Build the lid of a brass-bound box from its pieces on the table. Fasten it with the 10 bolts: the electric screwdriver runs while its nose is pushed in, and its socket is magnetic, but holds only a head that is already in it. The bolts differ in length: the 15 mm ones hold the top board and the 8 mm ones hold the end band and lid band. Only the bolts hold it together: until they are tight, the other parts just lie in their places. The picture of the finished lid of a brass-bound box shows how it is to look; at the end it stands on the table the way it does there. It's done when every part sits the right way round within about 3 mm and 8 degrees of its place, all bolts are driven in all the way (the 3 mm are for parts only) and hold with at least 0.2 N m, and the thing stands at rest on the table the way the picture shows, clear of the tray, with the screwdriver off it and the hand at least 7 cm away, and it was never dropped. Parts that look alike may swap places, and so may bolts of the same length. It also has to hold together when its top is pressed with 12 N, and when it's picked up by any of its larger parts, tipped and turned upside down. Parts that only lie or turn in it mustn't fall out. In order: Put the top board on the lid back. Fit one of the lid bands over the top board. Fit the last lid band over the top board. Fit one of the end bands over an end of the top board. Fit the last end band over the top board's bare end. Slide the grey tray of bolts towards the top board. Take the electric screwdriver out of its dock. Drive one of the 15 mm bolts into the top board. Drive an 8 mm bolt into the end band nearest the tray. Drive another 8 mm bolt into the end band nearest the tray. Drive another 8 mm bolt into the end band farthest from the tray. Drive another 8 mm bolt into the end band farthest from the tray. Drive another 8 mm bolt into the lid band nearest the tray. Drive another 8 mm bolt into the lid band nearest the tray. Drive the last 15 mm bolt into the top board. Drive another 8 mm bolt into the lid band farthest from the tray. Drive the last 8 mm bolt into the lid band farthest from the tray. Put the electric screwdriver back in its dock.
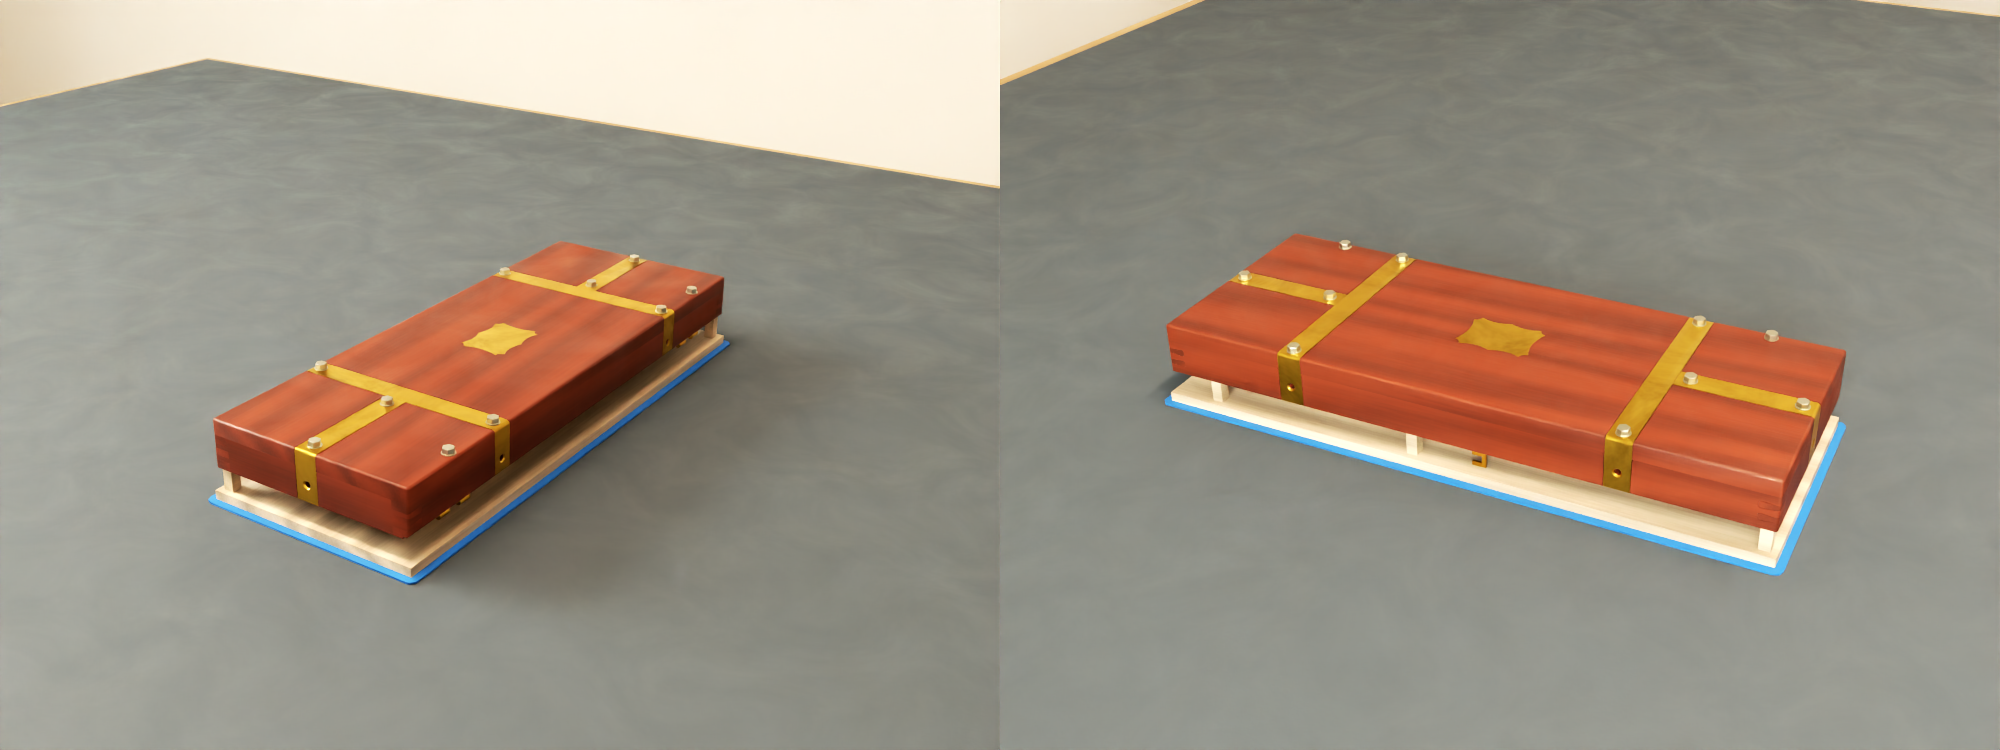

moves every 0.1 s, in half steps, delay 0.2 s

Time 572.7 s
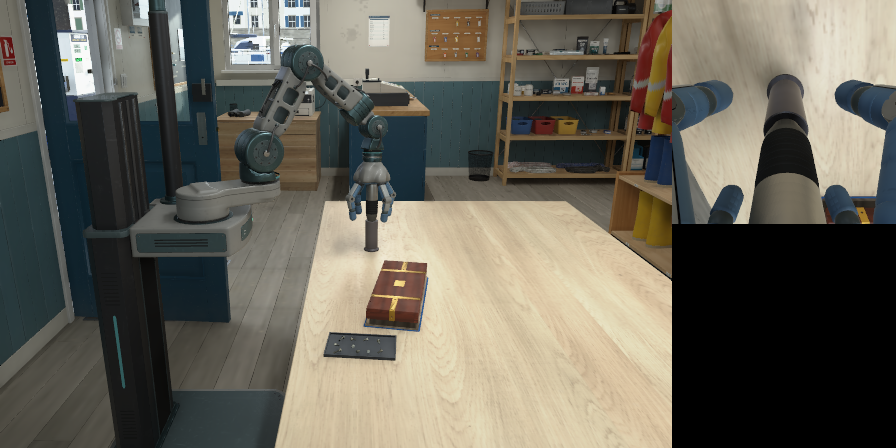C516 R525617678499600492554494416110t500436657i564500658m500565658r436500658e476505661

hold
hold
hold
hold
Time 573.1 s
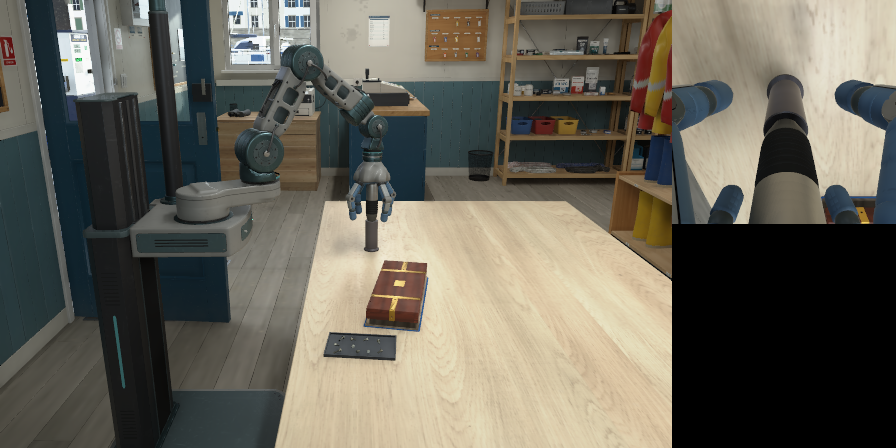C516 R525617678499600492554494416110t500436657i564500658m500565658r436500658e476505661

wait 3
Rt500502500i499500500m500499500r501500500
Rt500506500i495500500m500495500r505500500
hold
Rt500505500i495500500m500495500r505500500
Rt500505500i495500500m500495500r505500500
Rt500505500i495500500m500495500r505500500
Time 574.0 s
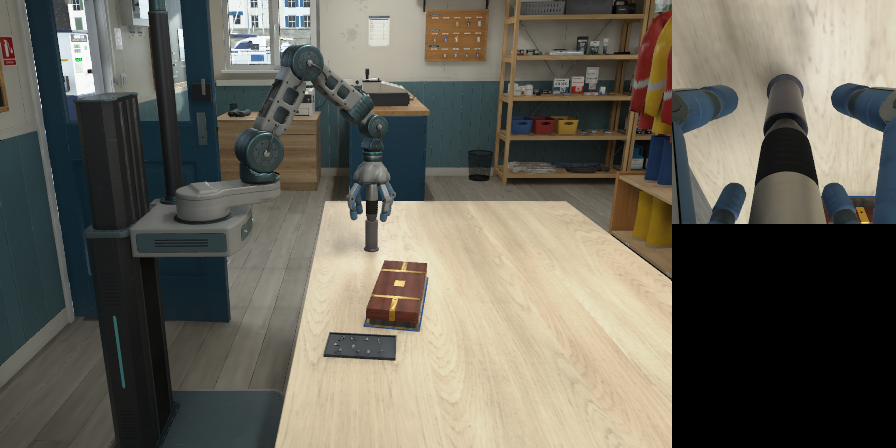C516 R525617678499600492554494416100t500441657i560500658m500560658r440500658e476505661

Rt500505500i495500500m500495500r505500500
Rt500505500i495500500m500495500r505500500
Rt500505500i495500500m500495500r505500500
Rt500505500i495500500m500495500r505500500
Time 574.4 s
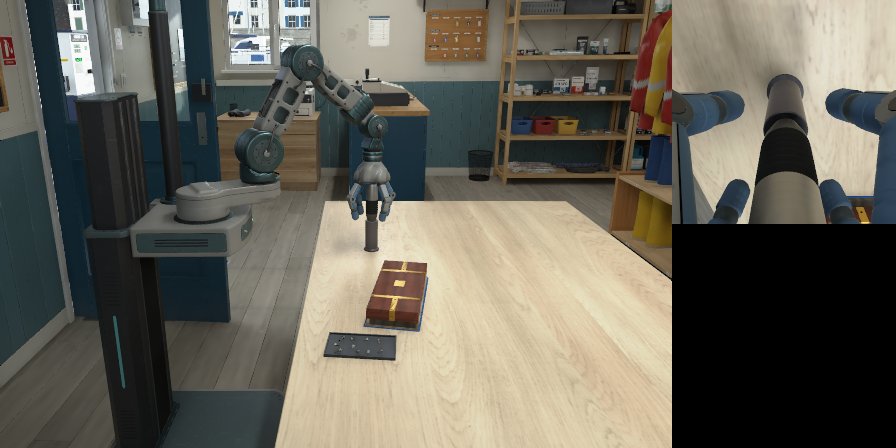C516 R525617678499600492554494416088t500448657i554500658m500554658r446500658e476505661

Rt500505500i495500500m500495500r505500500
Rt500505500i495500500m500495500r505500500
Rt500505500i495500500m500495500r505500500
Rt500505500i495500500m500495500r505500500
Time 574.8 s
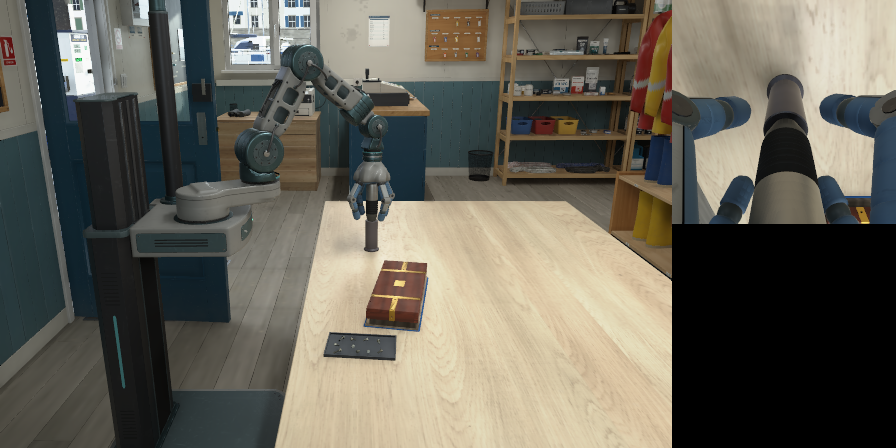C516 R525617678499600492554494416076t500454657i549500658m500549658r451500658e476505661

Rt500505500i494500500m500494500r506500500
Rt500505500i494500500m500494500r506500500
Rt500505500i494500500m500494500r506500500
Rt500505500i494500500m500494500r506500500
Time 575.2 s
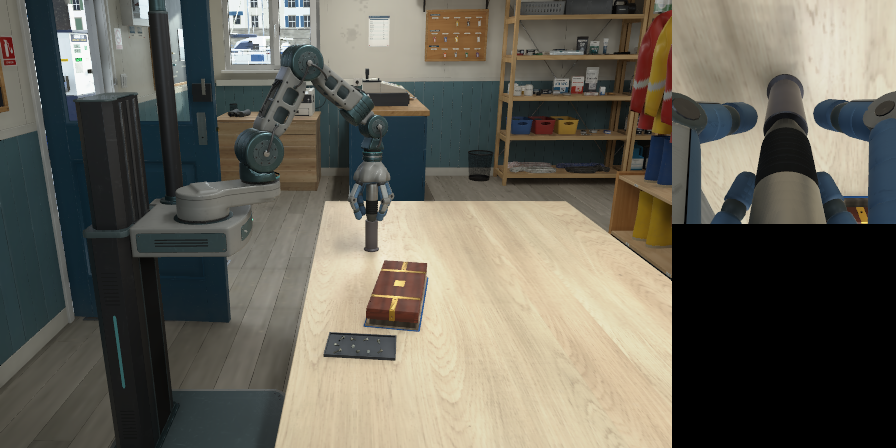C516 R525617678499600492554494416063t500461657i542500658m500542658r458500658e476505661

Rt500505500i494500500m500494500r506500500
Rt500504500i494500500m500494500r506500500
Rt500504500i494500500m500494500r506500500
Rt500504500i494500500m500494500r506500500
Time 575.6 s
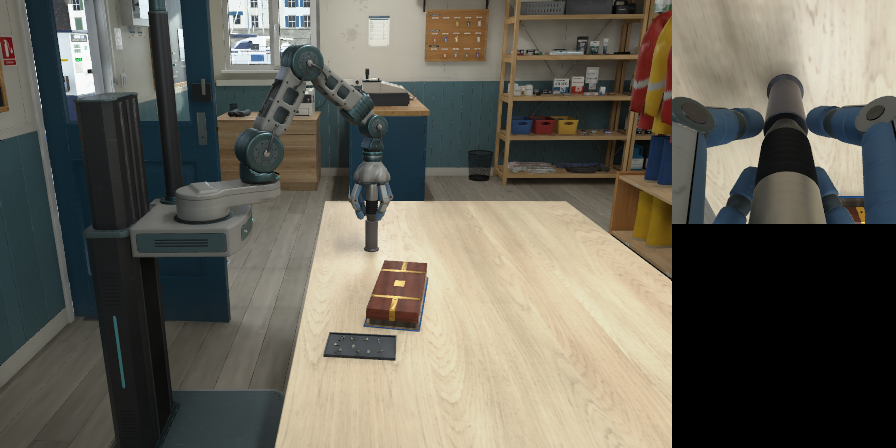C516 R525617678499600492554494416050t500467657i535500658m500535658r465500658e476505661

Rt500504500i494500500m500494500r506500500
Rt500504500i499500500m500494500r506500500
Rt500502500m500494500r506500500
Rt500499500m500494500r506500500
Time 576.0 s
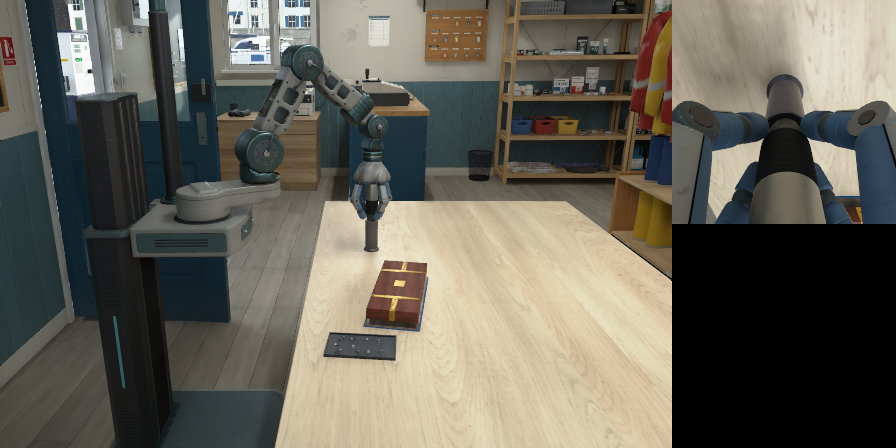C516 R525617678499600492554494416038t500471657i531500658m500528658r472500658e476505661

R500502497m500494500r506500500
Rm500494500r506500500
Rm500494500r506500500
Rm500499500r506500500
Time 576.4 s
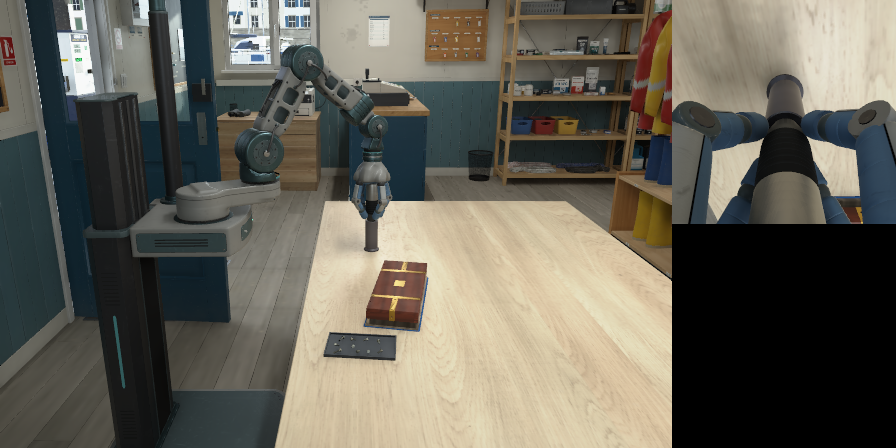C516 R525617678499600492554494416033t500470658i532500658m500522658r479500658e476505661

Rt500507498i488500496m500489495r510500495
Rt500518492i471500486m500473484r525500484
Rt500527485i458500474m500460471r538500470
Rt500528484i455500471m500459468r540500468
hold
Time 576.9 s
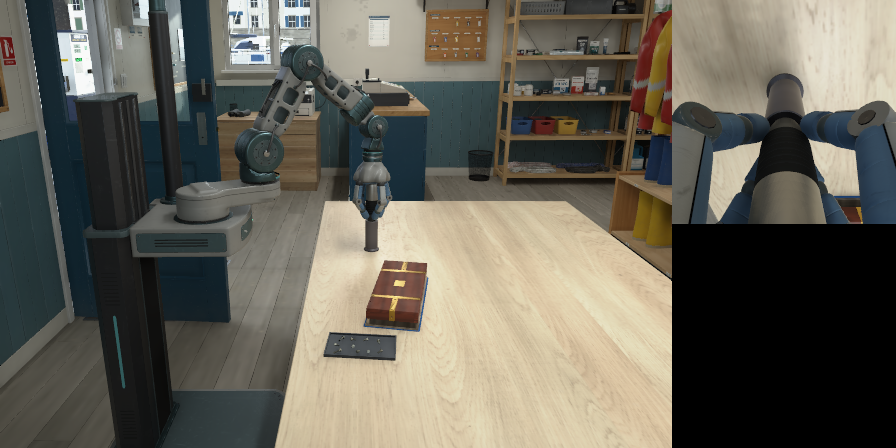C516 R525617678499600492554494416027t500472657i530500657m500518657r483500657e476505661

Ri456500471
Rm500460469r539500469
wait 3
R500492500
R500480500
R500468500
R500460497
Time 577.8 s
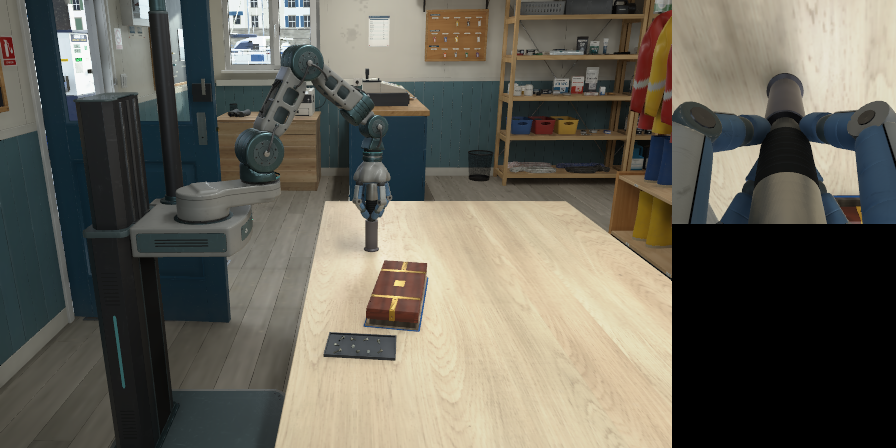C516 R526615678499600492554494416026t500473656i530500657m500518657r483500657e475505661

R501450499
R500436500
R499424501
R501418501
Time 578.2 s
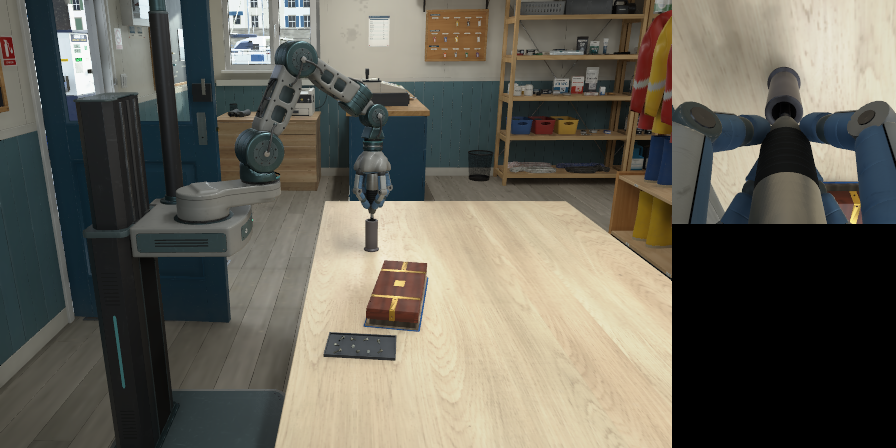C516 R526605678499600492554494416026t500473656i530500657m500518657r483500657e470502658

R500426500
R500444500r539500470
R500466500
hold
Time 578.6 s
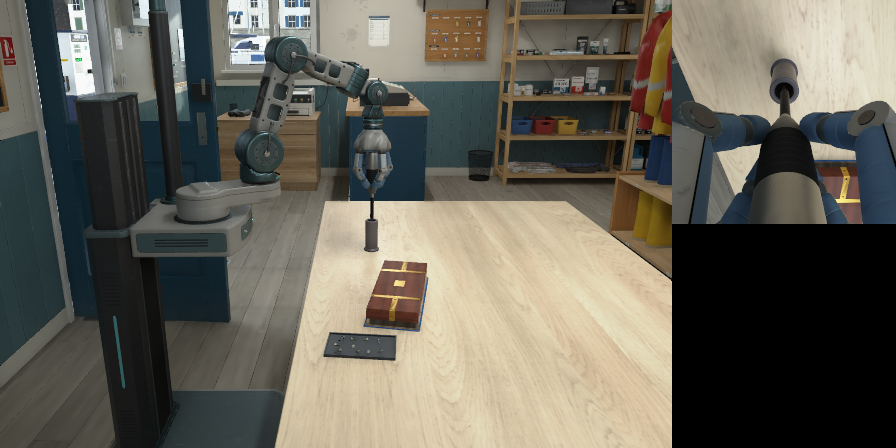C516 R526590678499600492554494416026t500473656i530500657m500518657r484500657e465499656

hold
hold
hold
hold
hold
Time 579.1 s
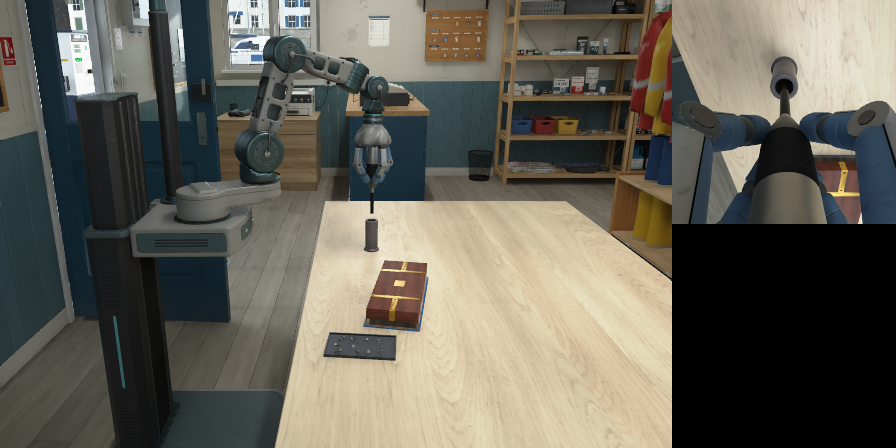C516 R526589678499600491554493416026t500473656i530500657m500518657r483500657e465499656

Ri456500470
hold
Rr538500470
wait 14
Ri455500470r538500471
hold
hold
hold
hold
hold
hold
hold
hold
hold
hold
hold
hold
hold
Ri455500469
Rm500461470
hold
hold
hold
hold
hold
hold
hold
hold
hold
hold
hold
hold
hold
Rr537500472
hold
hold
hold
hold
hold
R500496497500502500500
R503492486500506500500
R508488471500510500500
R513490444501520499500
R520496421501530499500
R525496409501534501500
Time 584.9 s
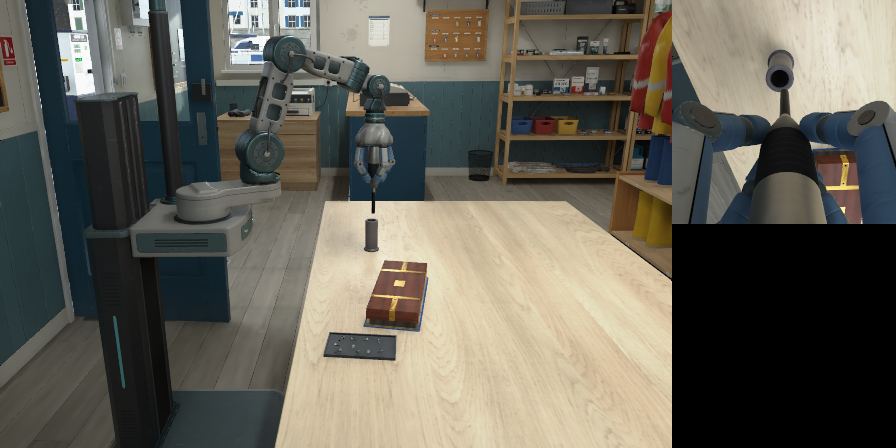C516 R527588672498600492547493412026t500473656i530500657m500518657r483500657e465499653

R526494408500534500500
R523494405500536500500
R519496400500536500500
R516496397500536500500
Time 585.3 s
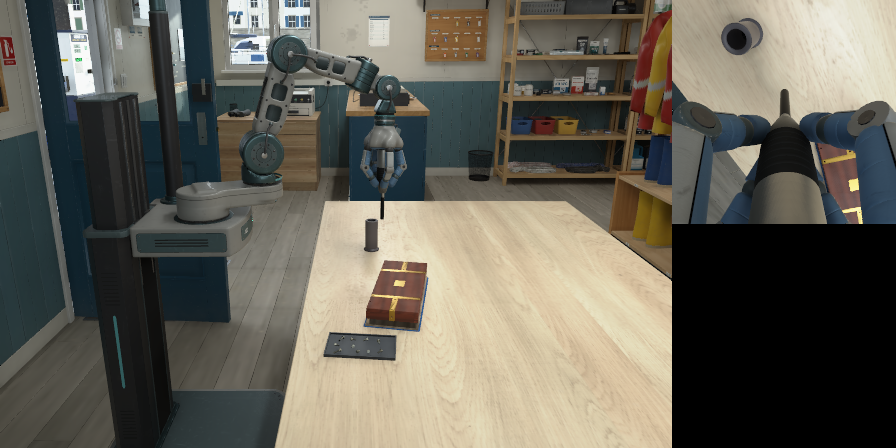C516 R532587652496600493523494403026t500473656i530500657m500518657r484500657e468499646

R512496399499536499500
R506496401499536499500
R502498402500536500500
R499500402500536500500
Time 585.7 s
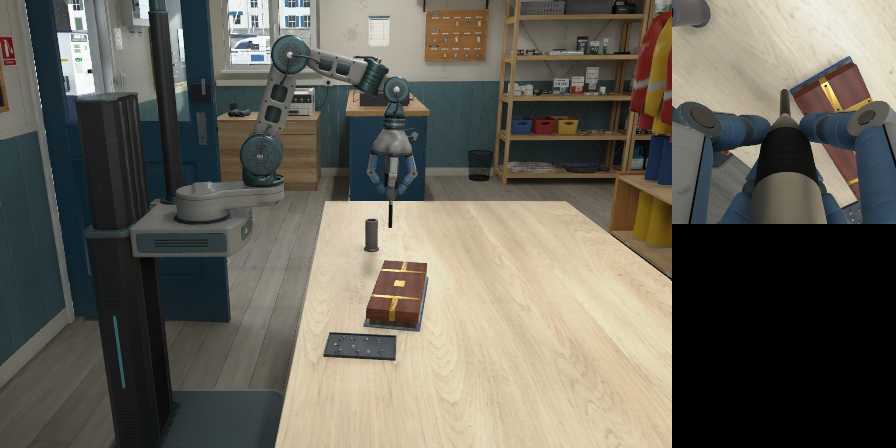C516 R535587631495600494496494400026t500473656i530500657m500518657r484500657e470499637

R495498401499534499500i455500468
R489496401499534499500
R482496402500536500500
R477498402500536500500
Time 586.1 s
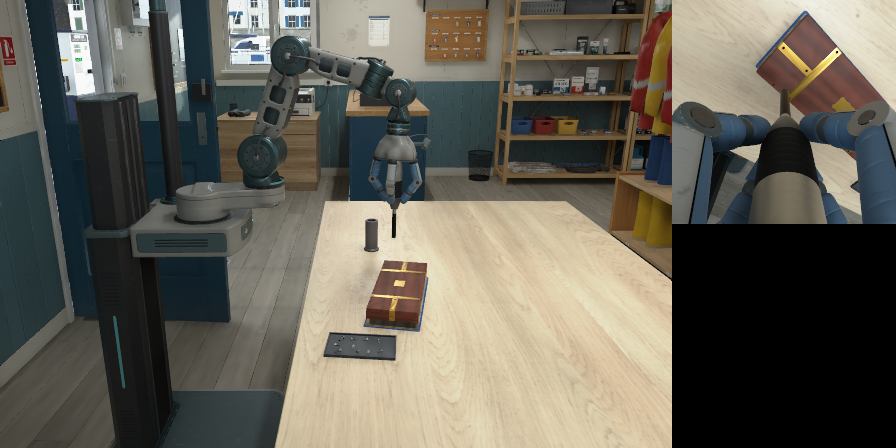C516 R534587609493600496471494405026t500473656i530500657m500518657r484500657e472500628

R475498403499536499500
R472496406499534499500r537500473
R471494407500534500500
R467494408500536500500
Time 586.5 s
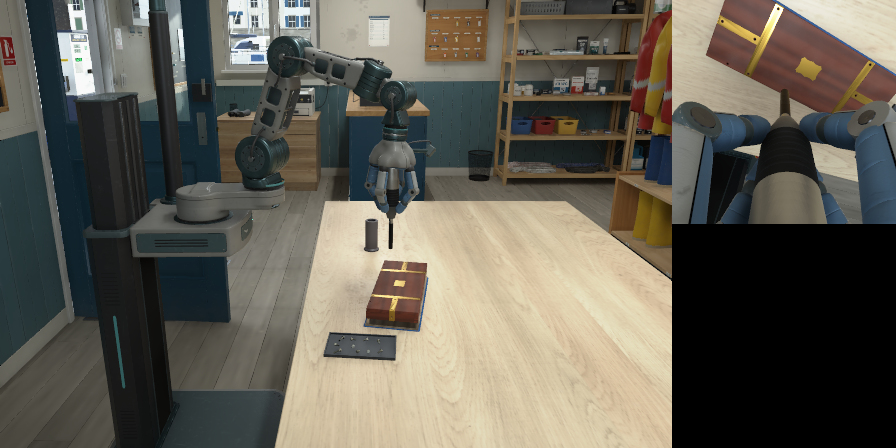C516 R529587589493600498447494416026t500473656i530500657m500517657r484500657e472500619

R462496409499536501500
R456496412499536501500
R451496412499536499500
R445498415499534499500
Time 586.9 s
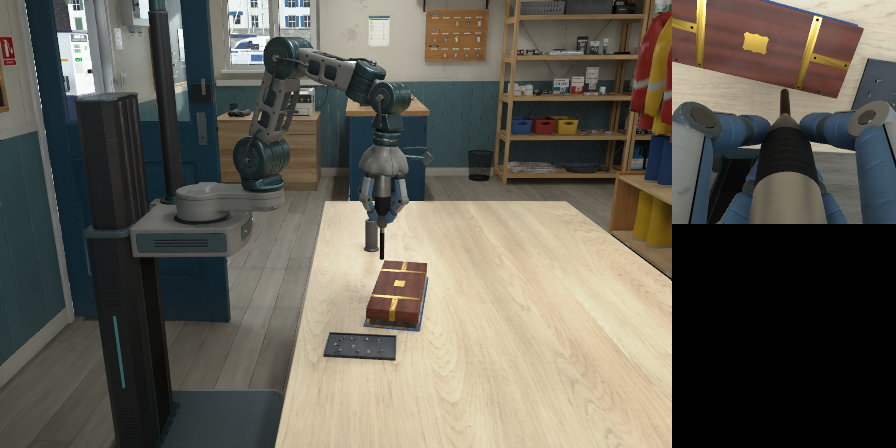C516 R521587569492600500426494433026t500473656i530500657m500517657r484500657e471501610

R442500417500534500500
R444500419500536500500
R446502419499534501500
R453510429497530500500r536500473
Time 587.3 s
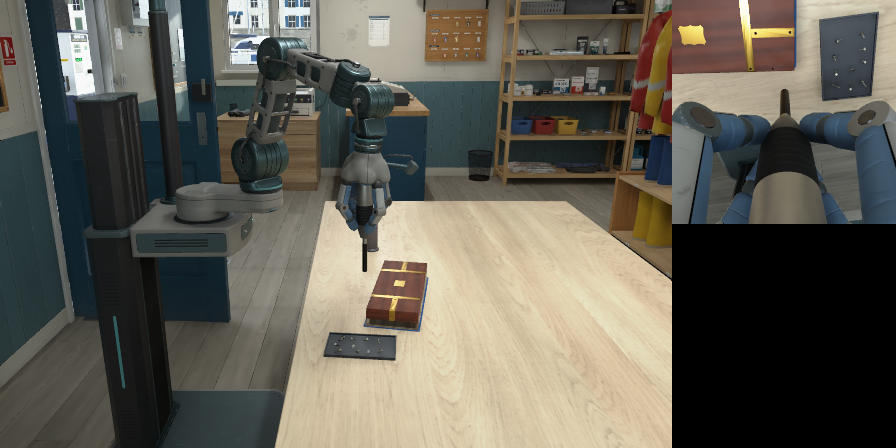C516 R510587551492600502411494454026t500473656i530500657m500517657r484500657e468501601

R462522445499524499500
R476540468500516500500
R488554484
R496564496
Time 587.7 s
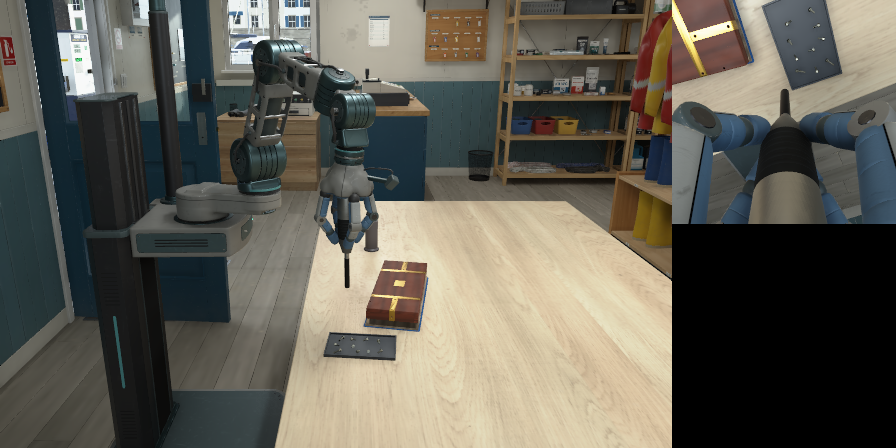C516 R501592539493600503404494471026t500473656i530500657m500517657r484500657e467503593

R500566500499500499500
R501556501
R501542501
R500522503
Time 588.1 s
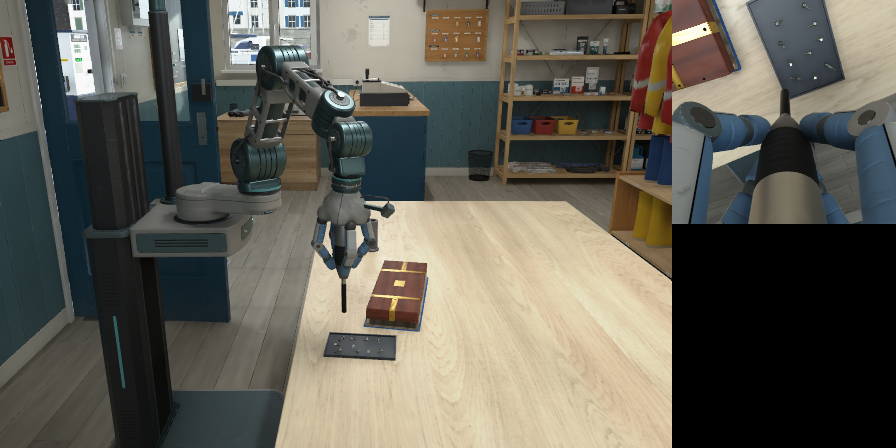C516 R501606538493600503404494472026t500473656i530500657m500517657r484500657e470506589

hold
hold
hold
Ri454500468
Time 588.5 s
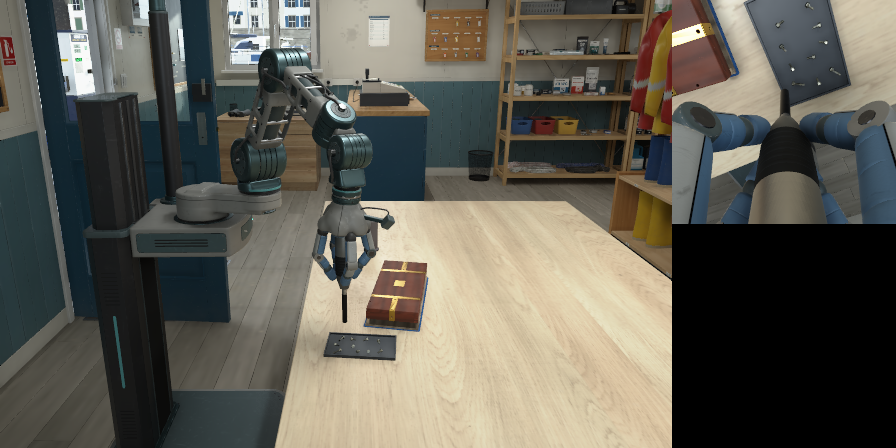C516 R501609539493600503404494472026t500473656i530500657m500517657r484500657e470507588

Rr536500474
hold
hold
hold
hold
hold
hold
hold
Ri454500467
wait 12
Rm500461471
hold
hold
hold
hold
hold
hold
Rr535500475
hold
hold
R499502499
R497514491
R495524486
R496526484
R496522490
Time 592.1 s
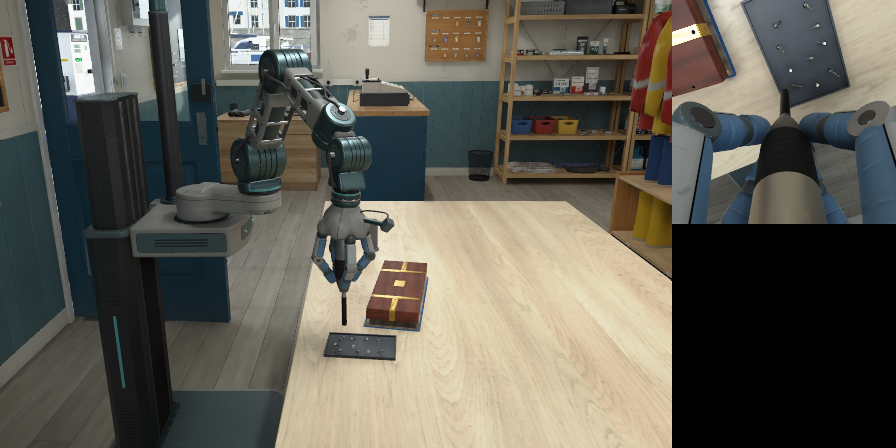C516 R501612537493600503404494472026t500473656i530500657m500517657r484500657e471508586

R499514496i454500466
R499508499
hold
hold
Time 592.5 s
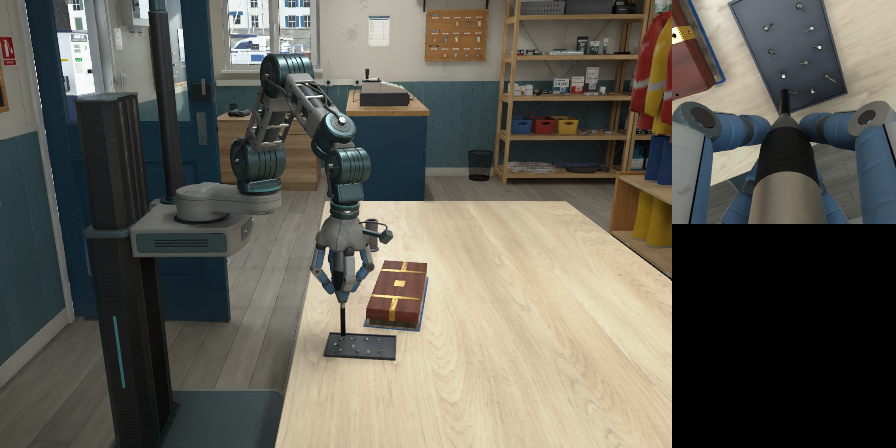C516 R500616536493600503404494472026t500473656i529500657m500517657r484500657e472510583

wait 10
R500498500
R500500500
hold
R500500500
Rm500462471
hold
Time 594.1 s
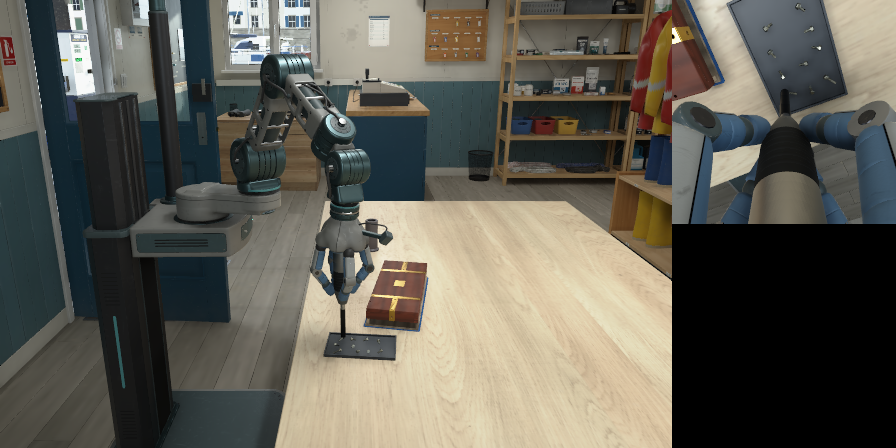C516 R500616536493600503404494472026t500473656i529500657m500517657r484500657e472510583

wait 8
Rr535499476
hold
R499500499500492500500
R499500499500478500500
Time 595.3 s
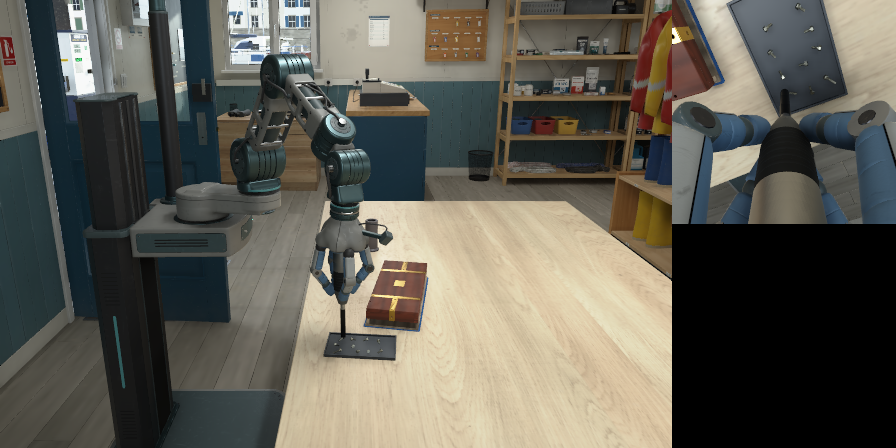C516 R500616536493600503404494472026t500473656i529500657m500517657r484500657e472510583

R499500499499466501500
R499500499499462501500
R499500499500462500500
R497500497500464500500
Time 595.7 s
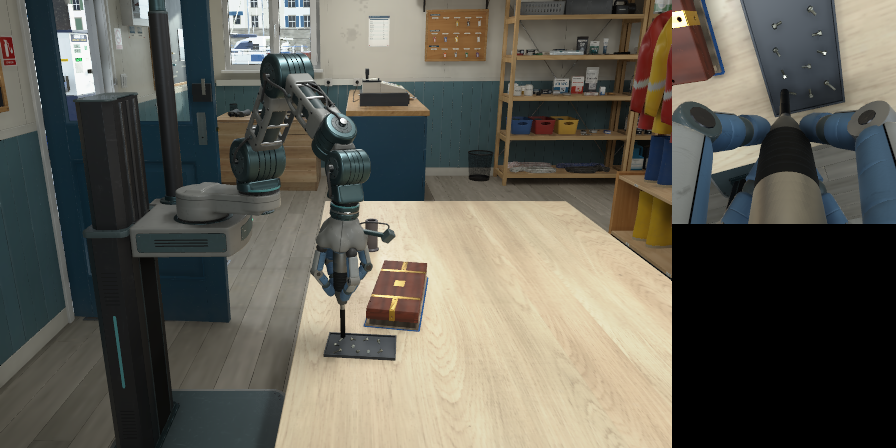C516 R500616535492600501412494452026t500473656i530500657m500517657r484500657e472510583

R500500497500464500500
R501500499500462500500
R500500497500462500500i453499465
R497500497500464500500r534499476
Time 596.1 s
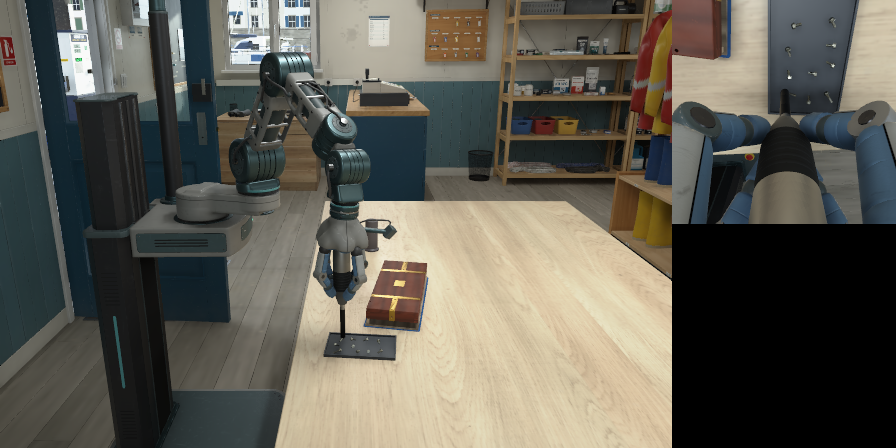C516 R500617535493600499429494430026t500473656i530500657m500517657r484500657e472509583

R499500499500464500500r534499476
R500500497500462500500r534499476
R500500497500462500500r534499476
R500500497500464500500r534499476
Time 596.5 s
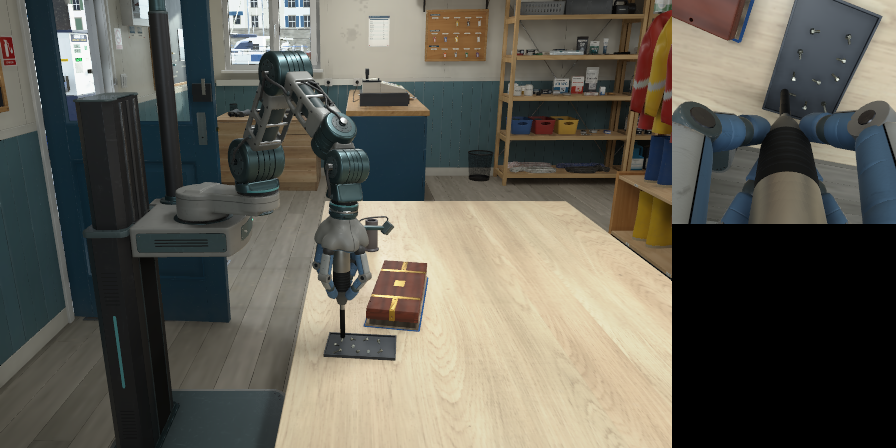C516 R500617534493600497451494413026t500473656i529500657m500517657r484500657e471508584

R500502497500464500500r534499476
R500500497500462500500r534499476
R501500499500462500500r534499476
R501502499500464500500r534499476
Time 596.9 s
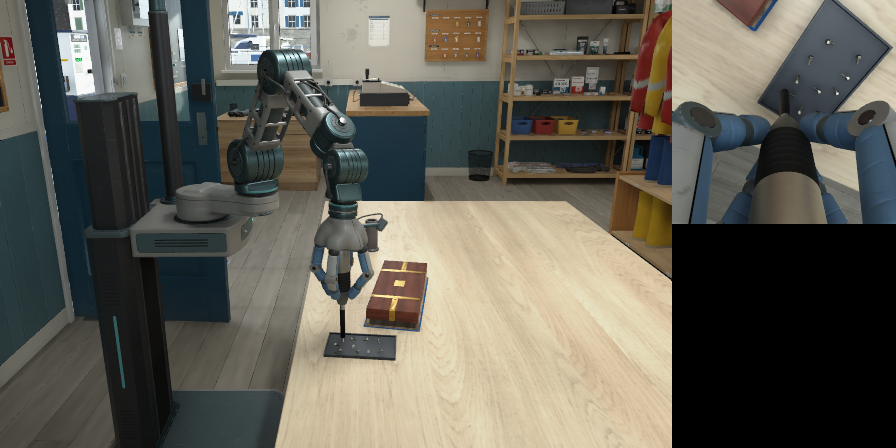C516 R500617533495600495476494403026t500473656i529500657m500517657r484500657e470507583

R501502499501464501500i453499465r534499476
R501502499501462501500i453499465r534499476
R501502499500462500500i453499465r534499476
R501502499500464500500i453499465r534499476
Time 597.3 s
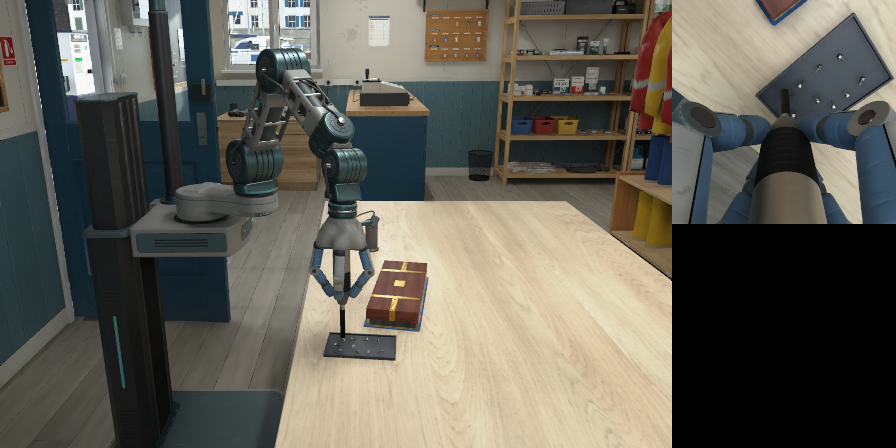C516 R500617533496600494504494400026t500473656i529500657m500517657r484500657e470507583

R501500499500464500500i453499465r534499476
R503500497500464500500i453499465r534499476
R503500497500462500500i453499465r534499476
R503500497500462500500i453499465m501462472r534499476
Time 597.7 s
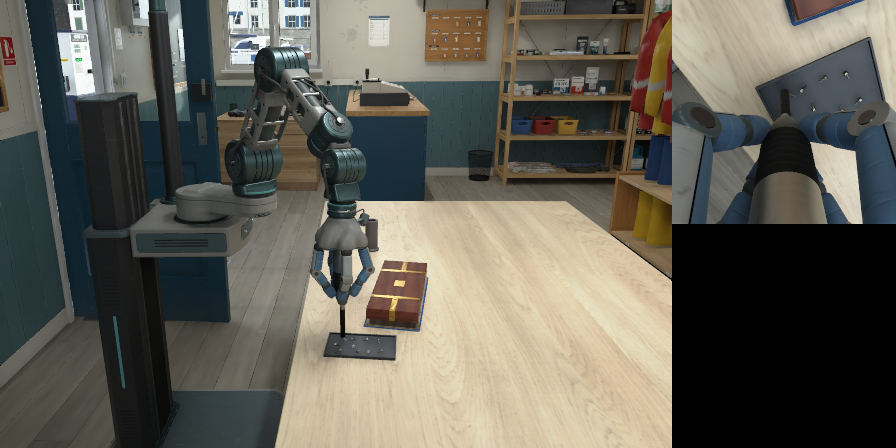C516 R501617533498600493530494405026t500473656i529500657m500517657r484500657e469506583

R501502499500464500500i453499465m501462472r534499476
R501502499500464500500i453499465m501462472r534499476
R500502500500462500500i453499465m501462472r534499476
R503502500500462500500i453499465m501462472r534499476
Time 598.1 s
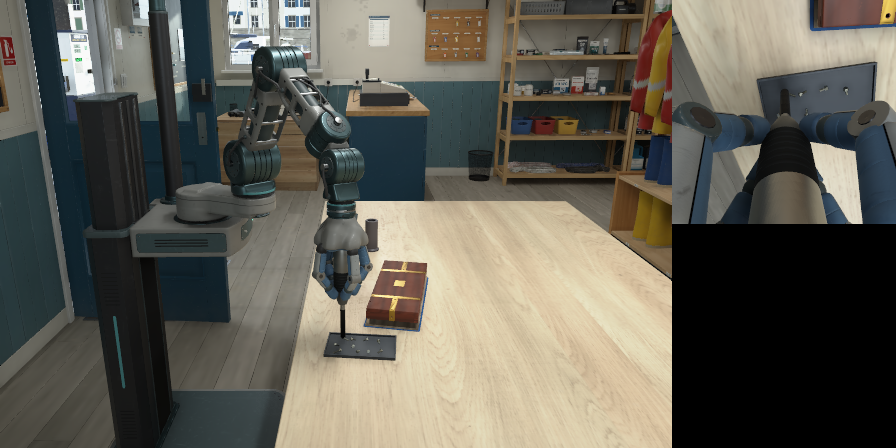C516 R501617533500600492555494417026t500473656i529500657m500517657r484500657e468506582

R503502500500464500500i453499465m501462472r534499476
R503502500500464500500i453499465m501462472r534499476
R503500500500464500500i453499465m501462472r534499476
R503500500500464500500i453499465m501462472r534499476
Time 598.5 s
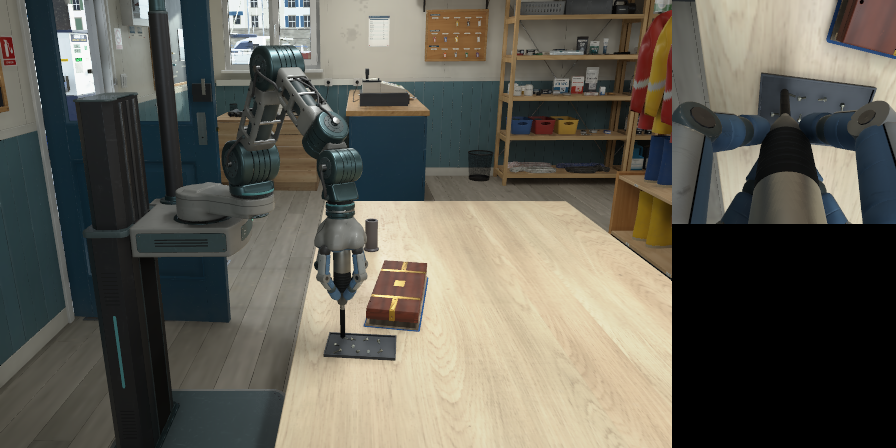C516 R502617533502600493576493435026t500473656i529500657m500517657r484500657e467505581

R508502500500474500500i453499465m501462472r534499476
R514502503500488500500i453499465m501462472r534499476
R520502504500496500500i453499465m501462472r534499476
R521502505i453499465m501462472r534499476
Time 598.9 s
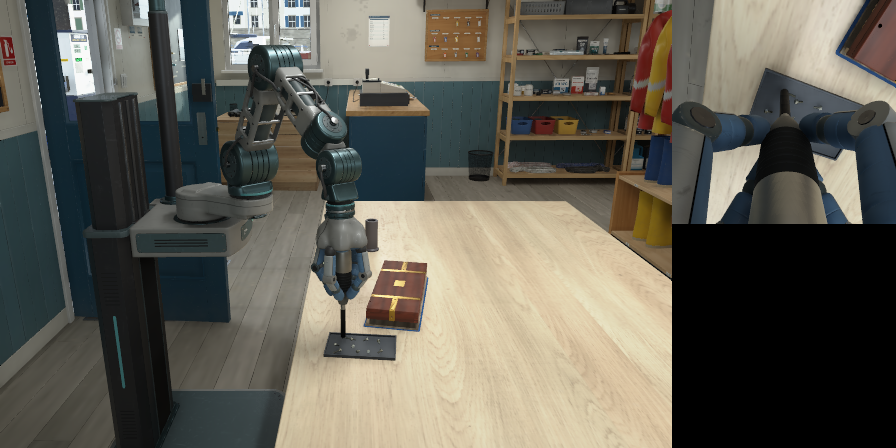C516 R503617533504600493587494451026t500473656i529500657m500517657r484500657e467505581

R521500505i453499465m501462472r534499476
R523500504i453499465m501462472r534499476
R524500502i453499465m501462472r534499476
R523502498i453499465m501462472r534499476
